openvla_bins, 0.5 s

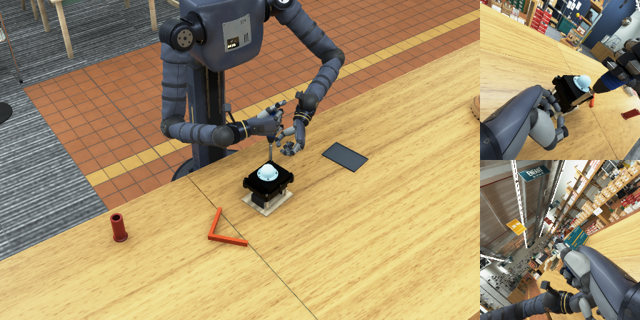R 135 -177 1881, 55 -58 60, 82 23 -53, 0, tips 68 94 79, 21 36 74, 5 29 64, -11 27 63, -28 39 74. L 135 -35 1990, -83 55 1, -47 -71 52, 3, tips 18 -34 106, 18 -61 108, 6 -43 74, -10 -40 66, -22 -39 59. Base. Camera 1415, -1 -74 -67

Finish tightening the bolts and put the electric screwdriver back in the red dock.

128 132 132 128 128 128 0 128 128 128 128 128 128 128 128 128 128 128 128 128 128 128 128 128 128 128 128 128 8 128 128 128 128 128 128 128 128 128 128 128 128 128 128 128 128 128 128
